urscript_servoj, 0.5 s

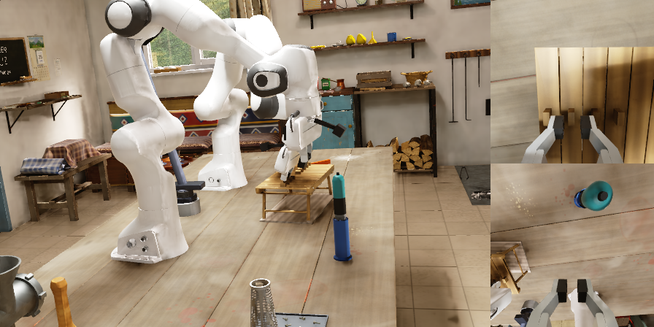R joints -14 -15 14 145 5 49 5, 495 -357 266, 0 0 -100, -15 -99 0, 12. L joints 30 23 21 117 7 56 37, 382 -74 144, -35 4 -94, 15 99 -1, 19. Camera 720 -1784 579, -26 94 -22, 97 24 -9
servoj([-0.2431, -0.2589, 0.2477, 2.5316, 0.0843, 0.8629, 0.0945]) # right
rq_move(217) # right
servoj([0.5192, 0.4012, 0.3624, 2.0473, 0.1253, 0.9849, 0.6376]) # left
rq_move(195) # left

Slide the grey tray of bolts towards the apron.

servoj([-0.3235, -0.1484, 0.1349, 2.5494, 0.0306, 0.7396, -0.0873]) # right
servoj([0.3897, 0.2460, 0.3790, 2.2061, 0.1727, 0.9217, 0.2648]) # left
rq_move(65) # left
